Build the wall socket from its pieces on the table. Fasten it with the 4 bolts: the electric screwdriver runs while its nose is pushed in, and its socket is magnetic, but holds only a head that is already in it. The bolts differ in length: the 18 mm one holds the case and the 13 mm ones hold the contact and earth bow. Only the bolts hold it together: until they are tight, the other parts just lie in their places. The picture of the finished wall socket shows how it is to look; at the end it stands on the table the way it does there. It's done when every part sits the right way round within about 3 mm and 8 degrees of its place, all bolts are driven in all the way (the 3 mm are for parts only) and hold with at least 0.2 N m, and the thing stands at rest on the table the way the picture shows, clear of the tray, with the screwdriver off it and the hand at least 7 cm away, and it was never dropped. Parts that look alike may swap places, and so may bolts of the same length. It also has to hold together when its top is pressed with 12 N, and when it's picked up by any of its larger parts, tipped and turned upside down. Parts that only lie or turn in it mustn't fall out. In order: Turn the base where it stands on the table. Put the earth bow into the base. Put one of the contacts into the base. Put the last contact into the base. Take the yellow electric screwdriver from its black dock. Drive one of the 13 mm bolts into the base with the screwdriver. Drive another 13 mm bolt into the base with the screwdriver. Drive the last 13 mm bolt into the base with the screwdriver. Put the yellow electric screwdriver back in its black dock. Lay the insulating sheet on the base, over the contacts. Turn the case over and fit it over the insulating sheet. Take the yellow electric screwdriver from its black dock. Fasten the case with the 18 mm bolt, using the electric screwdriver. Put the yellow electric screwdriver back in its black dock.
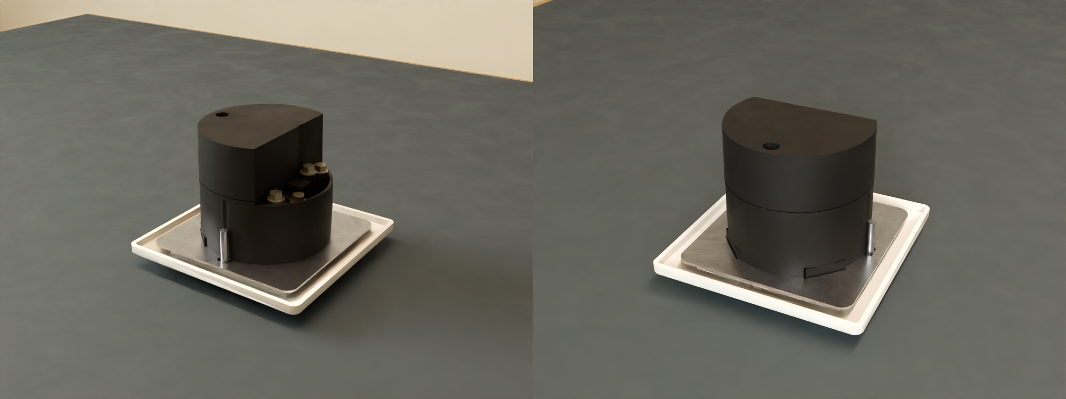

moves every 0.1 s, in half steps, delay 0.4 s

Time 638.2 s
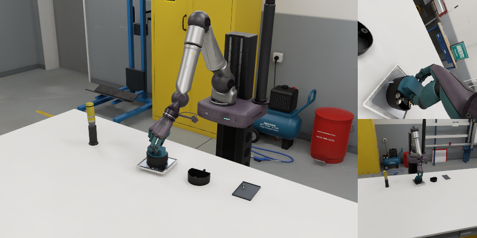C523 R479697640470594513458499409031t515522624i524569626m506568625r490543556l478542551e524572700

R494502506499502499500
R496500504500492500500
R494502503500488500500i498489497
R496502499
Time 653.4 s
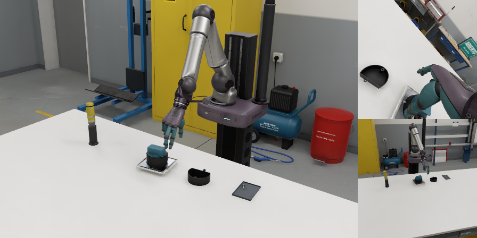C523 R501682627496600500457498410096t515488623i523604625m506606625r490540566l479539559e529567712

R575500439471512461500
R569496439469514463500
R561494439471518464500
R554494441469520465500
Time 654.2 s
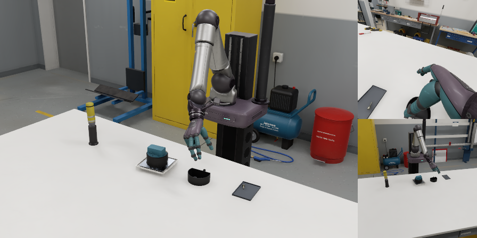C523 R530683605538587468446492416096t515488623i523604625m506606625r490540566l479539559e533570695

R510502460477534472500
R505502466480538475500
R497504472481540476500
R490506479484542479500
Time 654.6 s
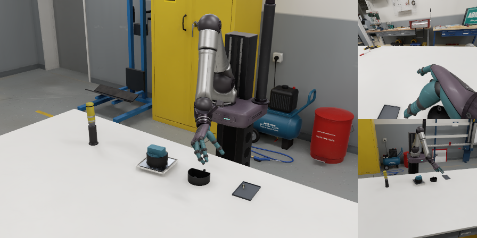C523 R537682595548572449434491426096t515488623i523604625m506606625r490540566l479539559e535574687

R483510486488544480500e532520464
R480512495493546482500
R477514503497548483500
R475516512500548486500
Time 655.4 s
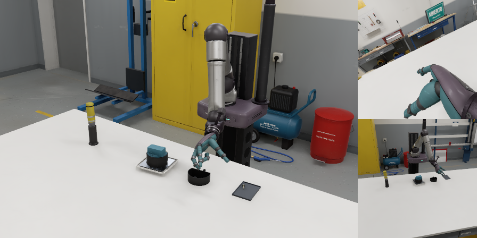C523 R535683585534550420408500460096t515488623i523604625m506606625r490540566l479539559e542581674

R484526557521546495500
R489526564524544495500
R492524570527542495500
R498524575530540498500
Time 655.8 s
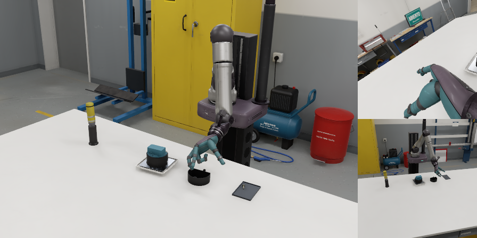C523 R530687588515550415401506486096t515488623i523604625m506606625r490540566l479539559e548581672

R503522581532538498500
R509524586534538499500
R510524585534534499500
R510528579534530499500
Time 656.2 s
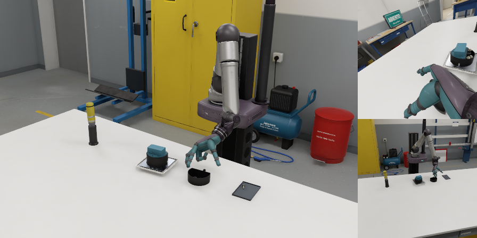C523 R527692598494561421402509515096t515488623i523604625m506606625r490540566l479539559e553580672

R507532562528522499500
R504536542521516498500
R502534524513510498500
R499526510
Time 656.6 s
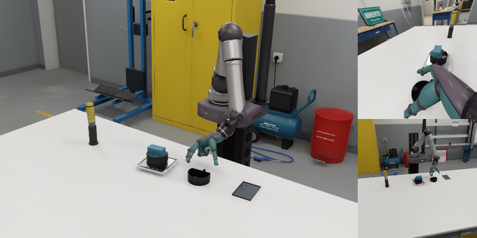C523 R527696612479574436407505537096t515488623i523604625m506606625r490540566l479539559e555580673

R497518503
hold
hold
hold
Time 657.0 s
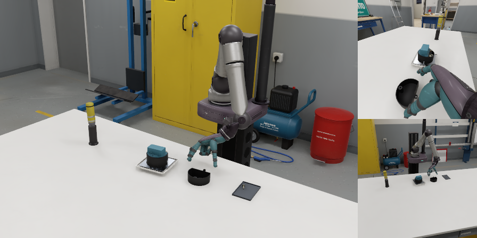C523 R528702621473581449412500547096t515488623i523604625m506606625r490540566l479539559e555582670

hold
hold
hold
R500498503
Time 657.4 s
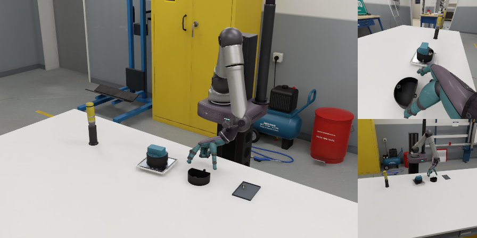C523 R527704621473582450412500548096t515488623i523604625m506606625r490540566l479539559e555584668

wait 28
R499502501
R500506500500500503500
R498512496
R497520492499500504500
R494526486
R493530485
R491530483499500501500
R490528485
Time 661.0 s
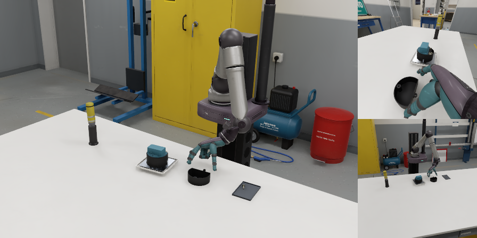C523 R527705620472582450412499548096t515488623i523604625m506606625r490540566l479539559e556585667

R490522488
R493516493
R496510496
hold
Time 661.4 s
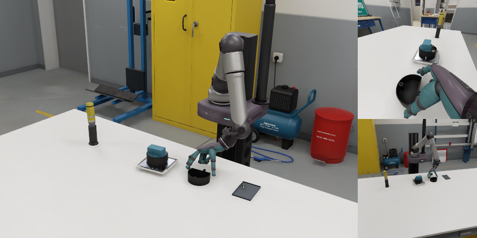C523 R526711617471581450412498548096t515488623i523604625m506606625r490540566l479539559e556589663

hold
hold
hold
Ri501502499
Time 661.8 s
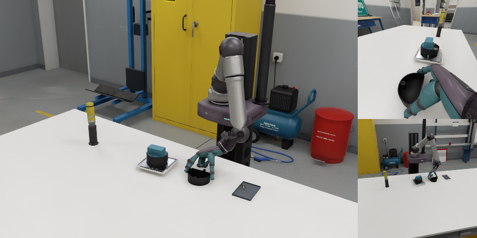C523 R525713616471581449412498548096t515488623i523604625m506606625r490540566l479539559e556592660

hold
Rt500505501i501500500m500495500
hold
Rm500495500
Ri499500500m500495500
Rm500495500
Rm500495500
Rt500508502i500498501m500498501
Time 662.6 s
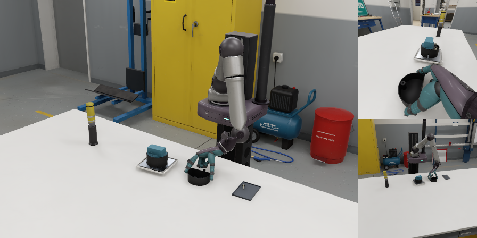C523 R525714616470581449412498548096t515491624i524604625m506602625r490540566l479539559e556592660

Rt500514503i500495502m500496501r500501498l500500498
Rt500519502i500493502m500493500r500500497
R499496501t500516502i500492502m500491500r500500497l501500497
R499494501r500500497
R499488501i499493502r500500497l501501498
R500480503m500493500r500500497l500500498
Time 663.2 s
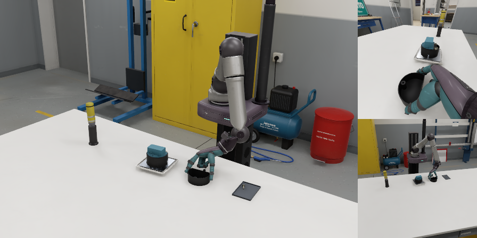C523 R525714615471581449412498548092t515494625i524603625m506599626r490541565l479539558e556592660

R500472503r500500497l500500498
R500470503l500500498
R499476501r500501497l500501498
Rl500501498
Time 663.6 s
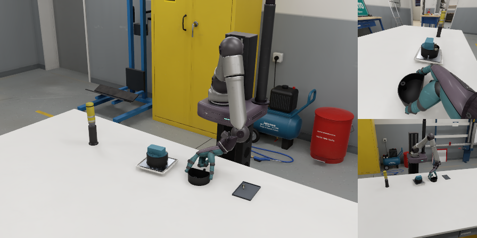C523 R525713615471581449412498548090t515495624i524601626m506597626r490540561l479540555e556592660

hold
R500496503r499501499l500501499
Rl500501499
Ri499495501r500502499
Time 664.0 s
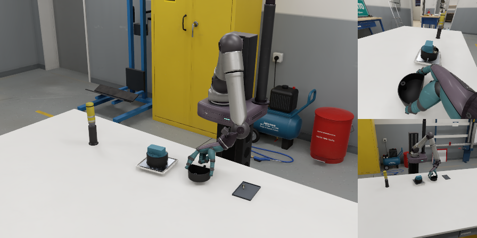C523 R525709615471581449412498548090t515495624i524601626m506598626r490541558l479540553e555589663

hold
hold
Rt501516502
Rm501494500
hold
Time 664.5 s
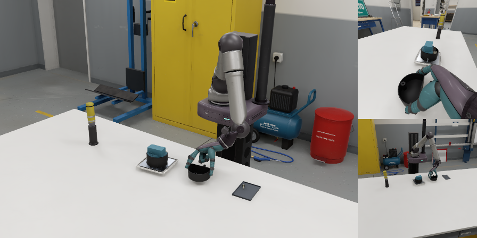C523 R525708616471581449412498548090t515495624i524602626m506598626r490542556l478542551e555588664

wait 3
R499494501500498500500
R499492501501498499500
R499488501507492496500
R499486501511488494500
R497484500520480491500
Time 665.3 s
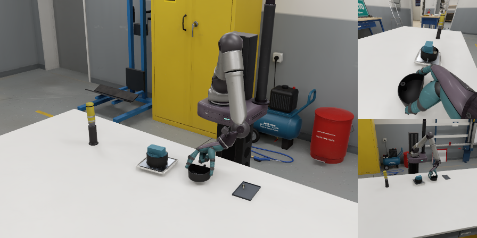C523 R525708616471581449412498548090t515494624i524601626m506597626r490543556l478542551e555588664

R497484500525476491500
R496486499531472488500
R497488497534470488500
R496490496535468489500
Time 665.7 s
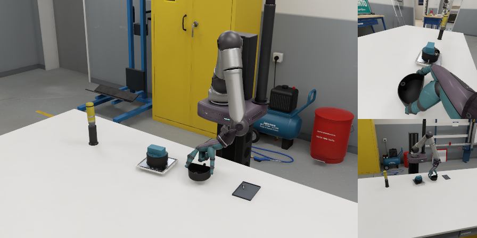C523 R525707615474583451411498545090t515494624i524601626m506597626r490543556l478542551e554587665

R497490497534466491500
R496490496535466492500
R498490496535466495500
R498492496537468496500
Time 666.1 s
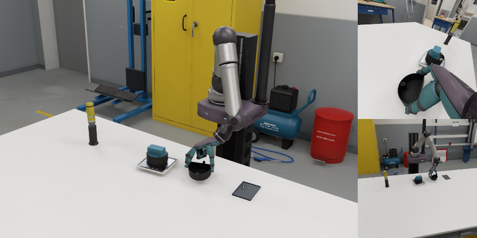C523 R525705615487592464404498529090t515494624i524601626m506597626r490543556l478542551e549583670

R500492494535468498500
R500492494537468499500
R501492496537466499500
R501492496537466502500
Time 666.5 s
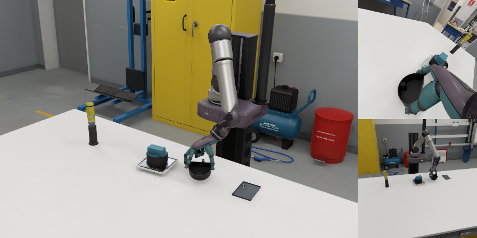C523 R525704615496598481401498510090t515494624i524601626m506597626r490543556l478542551e545581672

R501492496537466505500
R501494496536468506500
R504494496536468509500
R504494496534468511500
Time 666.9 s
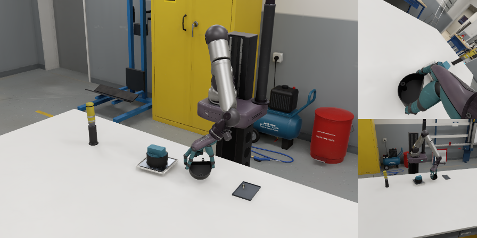C523 R525703614498600501400498491090t515494624i524601626m506597626r490543556l478542551e541582672

R506494497536466512500
R504494496534466513500
R506496497534468513500
R506496497532468516500
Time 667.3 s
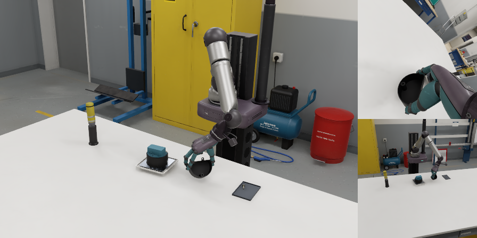C523 R525702614493598521404498473090t515494624i524601626m506597626r490543556l478542551e540584670

R507496498532468516500e525518477
R506496500532468519500
R507496498530466521500
R507498501529466522500
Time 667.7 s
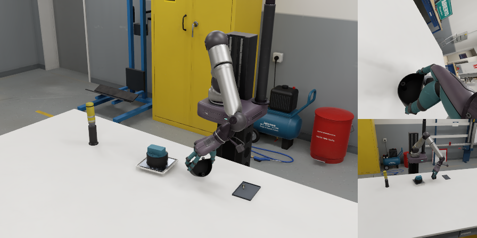C523 R526701614480591536411499455090t515494624i524601626m506597626r490543556l478542551e541587667

R507498501527466523500
R507498501526468525500
R507500501525468526500
R506506503522472524500
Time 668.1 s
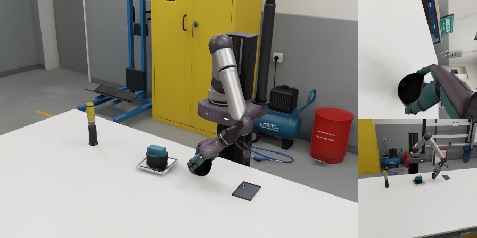C523 R526700614464581547421499439090t515495624i524601626m506597626r490543556l478542551e545590664

R503512503519476521500
R502518504513482515500
R502522504509488511500
R503520503
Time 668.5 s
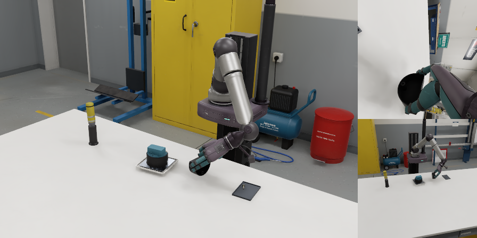C523 R526700614445567549433499426090t515495624i524601626m506597626r490543556l478542551e550593660

R500516503503496503500
R499510501
hold
hold
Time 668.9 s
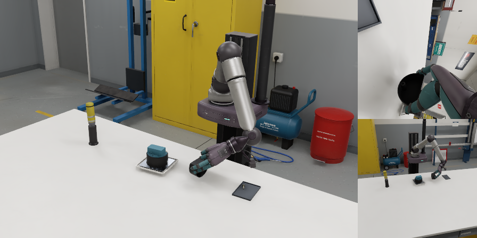C523 R526703614434558548441500419090t515495624i524601626m506597626r490543556l478542551e553596657

hold
hold
hold
hold
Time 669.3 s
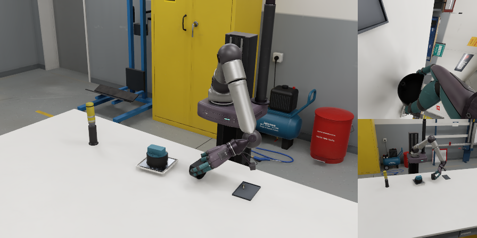C523 R526705614433557548442500419090t515495624i524601626m506597626r490543556l478542551e554598656

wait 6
Ri499496501
hold
hold
hold
R500498503499500499500
R500502503497500497500
R500504503494498494500
R500506500493496493500
R500506500491496492500
hold
hold
hold
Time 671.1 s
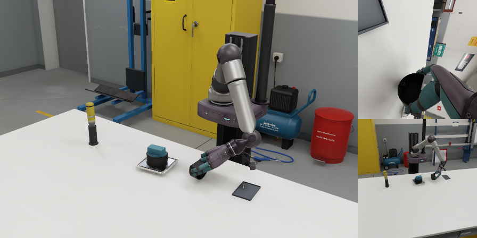C523 R526705614434559547442500418090t515495624i524601626m506597626r490543556l478542551e553598656

hold
hold
hold
hold
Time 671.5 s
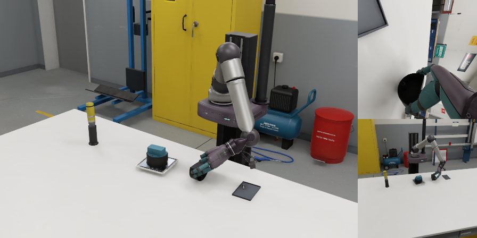C523 R526706613435563544444499417090t515495624i524601626m506597626r490543556l478542551e552597657

R499500501
R497502503
R496504502
R496506502
R499508501
R499508501
R500510503
R500498503t502516502m501493500
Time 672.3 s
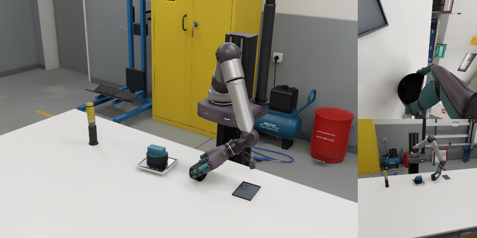C523 R526707613435563544444499417090t515495624i524601626m506597626r490543556l478542551e552597657

Rt504516502
hold
hold
hold
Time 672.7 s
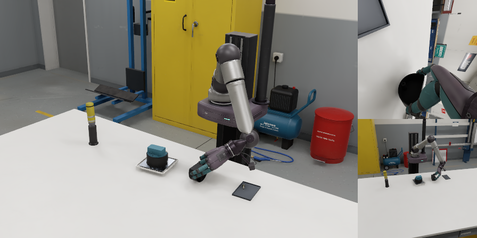C523 R526708613435563543444499417090t512495624i523602626m505598625r490543556l478542551e552598656

Rt501515502
hold
Rt500509502i499497501m500496500
Rt500501500i500499500m500499500
Rt500498500i500502499m500502500
Rt500497500m500504500
Rt500495499i500503499m500508500r500499501l500499501
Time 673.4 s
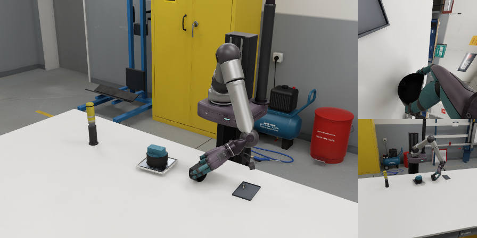C523 R526707613435563544444499417089t515495624i524602626m506597626r490543556l478542551e552598656

Rt501496499i500504499r500499502
Ri500505498m501504500r500498506l500498505
Rt500499500r500499504l500499504
Rr500497504
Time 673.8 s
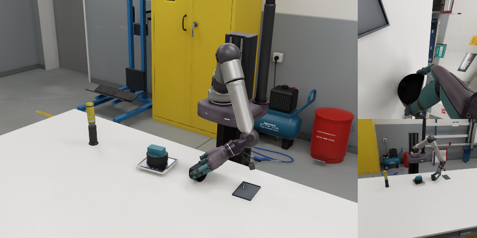C523 R526708613435563543444499417095t515491624i523601626m506599626r490543556l478542551e552598656

Rt500501500r500498503l501499503
Rr500499503
Rl501499503
Rr500501501
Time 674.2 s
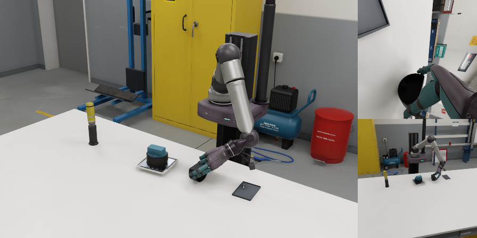C523 R526708613435563544444499417096t516487623i523605624m506606626r490541561l478540555e552598656

Rr500501501
Rr500501501
Rr499501501
hold
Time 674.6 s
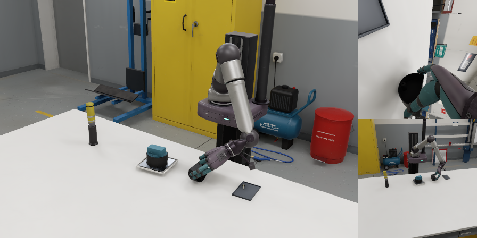C523 R526708613435563544444499417096t515487623i523606624m507606626r491539564l479539558e552598656

Rt499501500r500500501
hold
hold
Rt500501500
hold
